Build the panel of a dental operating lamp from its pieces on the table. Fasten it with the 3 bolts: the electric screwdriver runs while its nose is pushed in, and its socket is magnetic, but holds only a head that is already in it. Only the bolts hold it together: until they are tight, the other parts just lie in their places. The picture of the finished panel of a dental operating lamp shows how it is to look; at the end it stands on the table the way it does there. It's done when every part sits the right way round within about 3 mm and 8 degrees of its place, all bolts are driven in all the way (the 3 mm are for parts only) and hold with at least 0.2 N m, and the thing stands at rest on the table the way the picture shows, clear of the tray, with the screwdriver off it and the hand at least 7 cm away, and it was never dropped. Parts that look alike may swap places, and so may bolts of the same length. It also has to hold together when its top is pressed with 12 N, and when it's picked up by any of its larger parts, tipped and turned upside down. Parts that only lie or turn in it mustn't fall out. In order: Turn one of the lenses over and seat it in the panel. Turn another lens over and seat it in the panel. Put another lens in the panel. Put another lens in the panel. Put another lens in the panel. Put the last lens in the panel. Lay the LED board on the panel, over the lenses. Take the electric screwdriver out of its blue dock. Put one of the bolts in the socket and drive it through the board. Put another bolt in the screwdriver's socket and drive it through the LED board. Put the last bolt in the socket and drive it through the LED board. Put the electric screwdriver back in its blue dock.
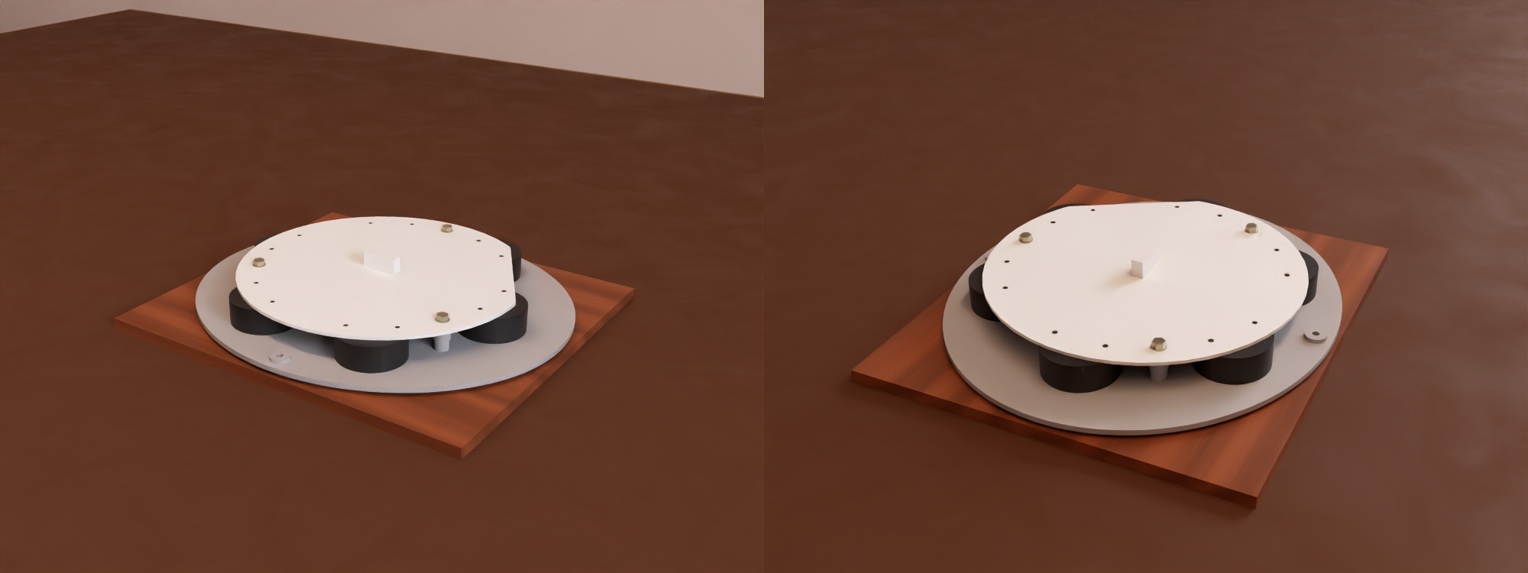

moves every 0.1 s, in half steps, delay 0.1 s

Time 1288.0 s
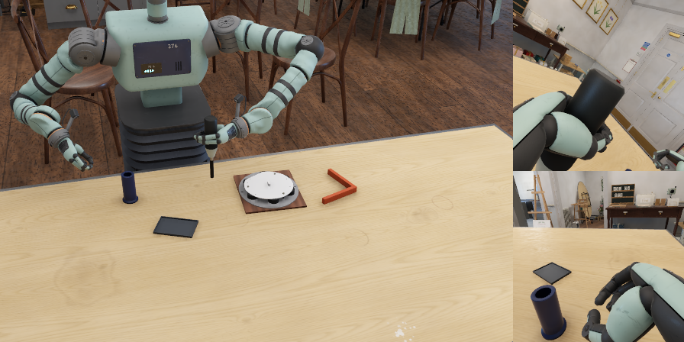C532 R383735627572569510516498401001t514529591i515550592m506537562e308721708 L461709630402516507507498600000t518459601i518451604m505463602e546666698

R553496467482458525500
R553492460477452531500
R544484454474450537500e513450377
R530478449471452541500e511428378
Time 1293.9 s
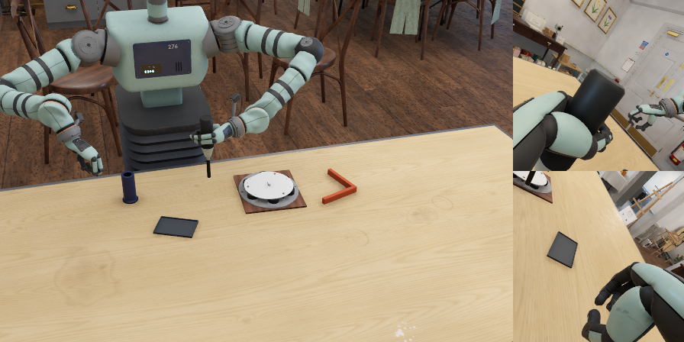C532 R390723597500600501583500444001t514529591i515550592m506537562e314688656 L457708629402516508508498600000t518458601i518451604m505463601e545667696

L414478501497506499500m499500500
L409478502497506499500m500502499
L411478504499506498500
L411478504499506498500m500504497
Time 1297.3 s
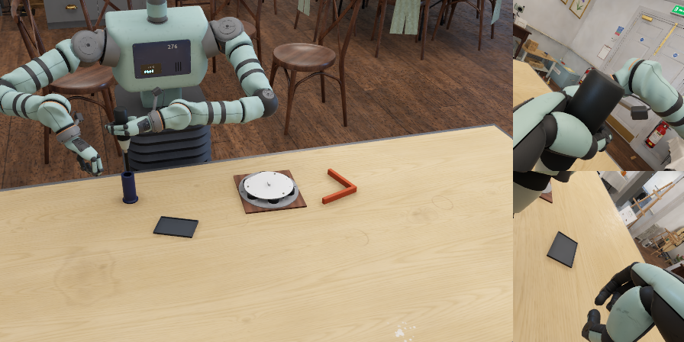C532 R390723597500600501583500444001t514529591i515550592m506537562e314688655 L399701628404517523523501597000t518459601i518451604m505463601e510703676

Lm499500500
hold
Lm499501500
Lm500504498
Lm500505497
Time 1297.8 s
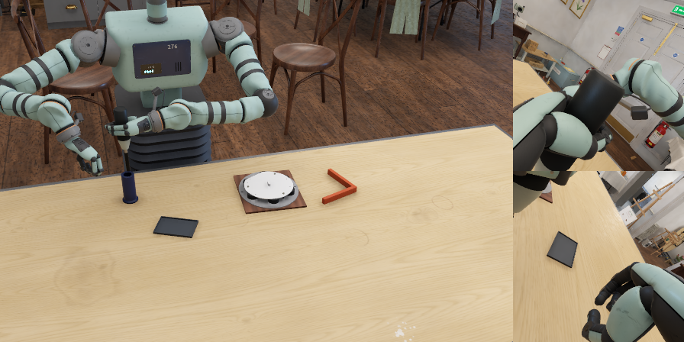C532 R390723597500600501583500444001t514529591i515550592m506537562e314688655 L399701628404517523523501597000t518458601i518451604m504463602e510703676

Lm500503498
Lm499500500
Lm500502499
Lm500500501
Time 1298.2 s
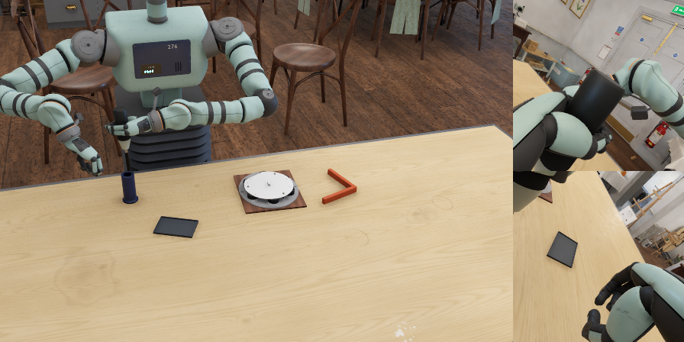C532 R390723597500600501583500444001t514529591i515550592m506537562e314688655 L399701628404517523523501597000t518459601i518451604m505464601e510703676

Lm500503498
hold
Lm500502499
Lm500499501
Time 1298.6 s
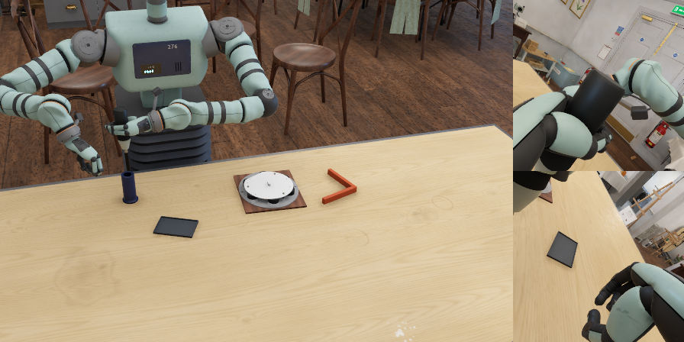C532 R390723597500600501583500444001t514529591i515550592m506537562e314688655 L399701628404517523523501597000t518459601i518451604m505464600e510703676

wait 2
Lm499502499
hold
Lm500503498
Lm500504497
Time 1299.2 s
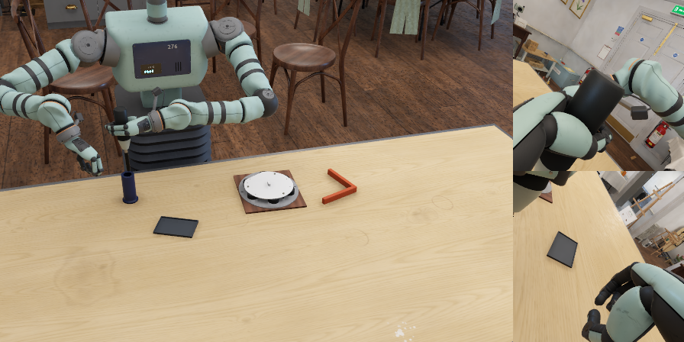C532 R390723597500600501583500444001t514529591i515550592m506537562e314688655 L399701628404517523523501597000t518458601i518451604m504463601e510703676

Lm500503498
Lm500500501
hold
hold
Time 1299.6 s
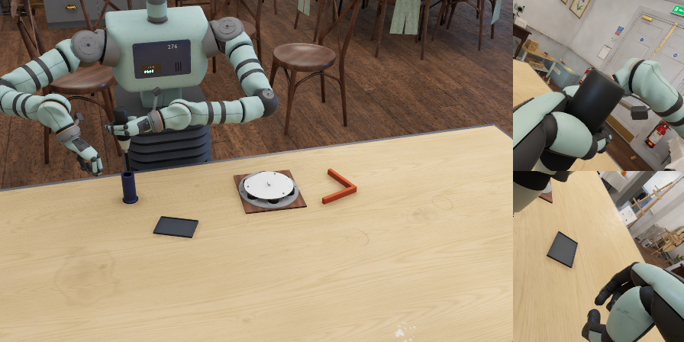C532 R390723597500600501583500444001t514529591i515550592m506537562e314688655 L399701628404517523523501597000t518459601i518451604m505464601e510703676

Lm499502499
hold
Lm500503498
Lm500505497
Lm500504497
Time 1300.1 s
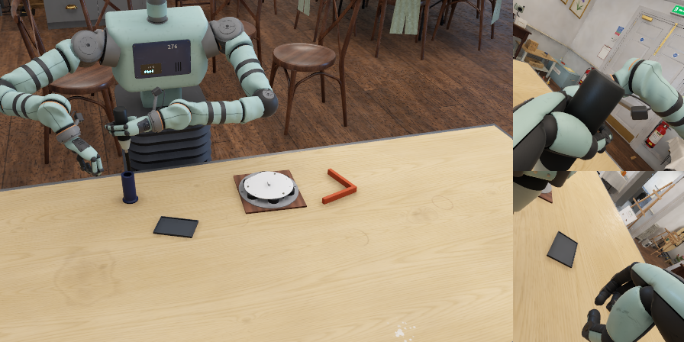C532 R390723597500600501583500444001t514529591i515550592m506537562e314688655 L399701628404517523523501597000t518459601i518451604m504464601e510703676

Lm499500500
Lm500500501
Lm500502499
Lm500504497
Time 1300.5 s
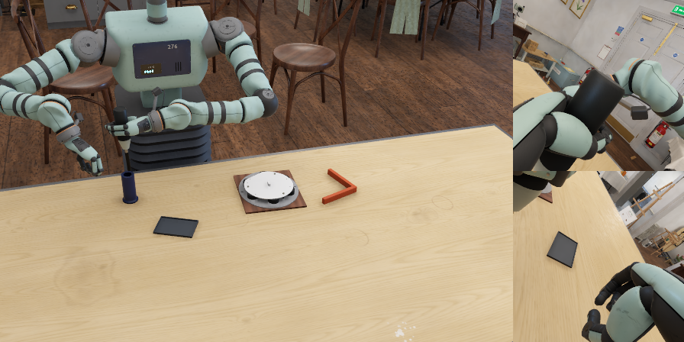C532 R390723597500600501583500444001t514529591i515550592m506537562e314688655 L399701628404517523523501597000t518459601i518451604m504464601e510703676

Lm500503498
Lm500501499
Lm500499501
Lm500499501
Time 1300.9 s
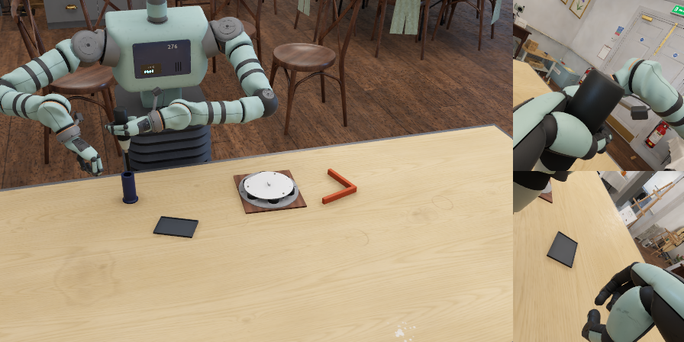C532 R390723597500600501583500444001t514529591i515550592m506537562e314688655 L399701628404517523523501597000t518459601i518451604m505465600e510703676

hold
Lm500502499
hold
Lt502490496
Lm500501500
hold
Lt502489495m499500500
hold
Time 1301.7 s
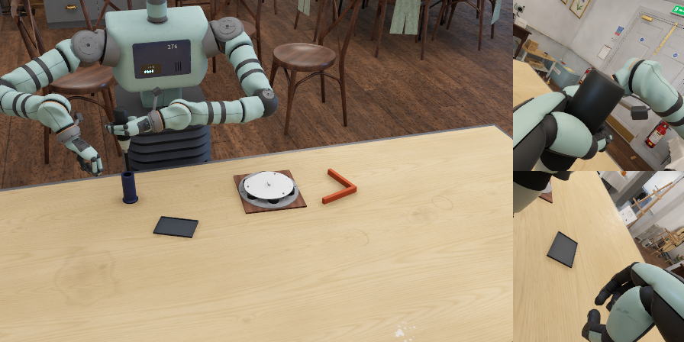C532 R390723597500600501583500444001t514529591i515550592m506537562e314688655 L399701628404517523523501597000t518459601i518451604m505463602e510703676

Lm499502499
Lm500504497
Lm500505497
Lm500503498
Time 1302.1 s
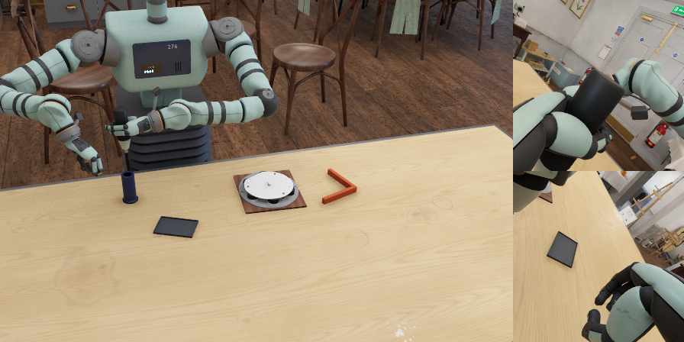C532 R390723597500600501583500444001t514529591i515550592m506537562e314688655 L399701628404517523523501597000t518459601i518451604m505464600e510703676

Lm500500501
hold
hold
Lm500502499
hold
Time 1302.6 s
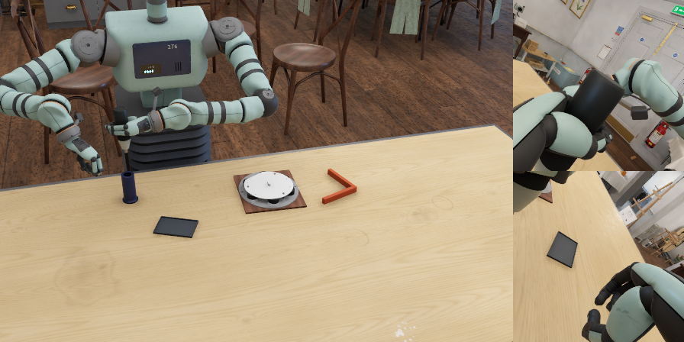C532 R390723597500600501583500444001t514529591i515550592m506537562e314688655 L399701628404517523523501597000t518459601i518451604m505463602e510703676

hold
Lm500501500
Lm499500500
hold
Lm499501499
